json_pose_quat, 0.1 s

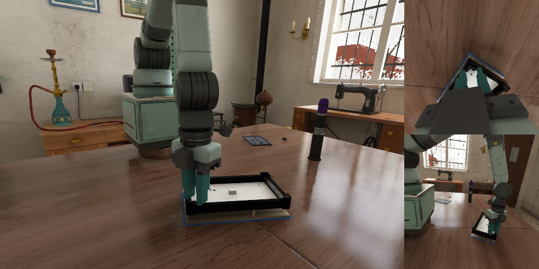R 444 -107 57, -1 1 -100, -94 -33 0, 25. Camera 793 -322 307, -81 53 -27, 54 84 2
{"arm": {"position": [0.444, -0.107, 0.057], "rotation": [0.003, -0.815, 0.579, 0.006], "gripper": 0.025}}

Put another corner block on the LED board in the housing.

{"arm": {"gripper": 0.032}}
